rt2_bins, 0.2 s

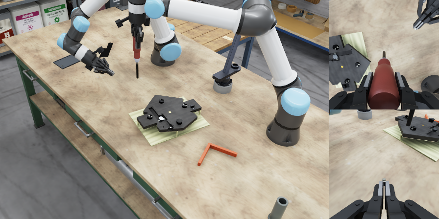R 459 -395 92, -49 71 -51, 80 59 5, 2. L 410 -226 323, 3 -1 -100, -37 -93 0, 36. Camera 1241 849 1063, -53 -55 -64, -74 67 4

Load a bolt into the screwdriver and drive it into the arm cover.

0 119 162 130 148 145 124 255 128 128 126 128 128 128 176
